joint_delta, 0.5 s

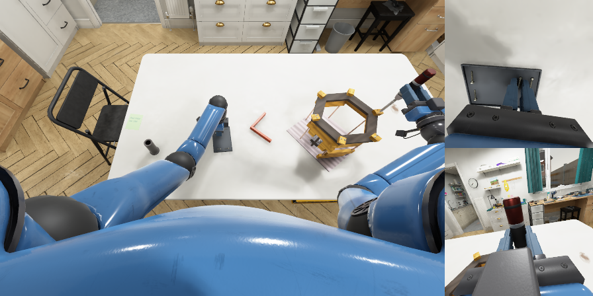R joints 61 28 80 81 -63 -70, 556 -665 348, 100 1 1, 1 -100 0, 29. L joints -22 31 55 0 -87 -70, 576 18 15, -1 0 -100, 100 -2 -1, 11. Torso joints 681. Base. Head 0 64. Camera 92 -1 826, 44 0 -90, 0 -100 0

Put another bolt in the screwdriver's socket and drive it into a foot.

R500498495505501491471 L501499501500500499496 B500500500 E501500
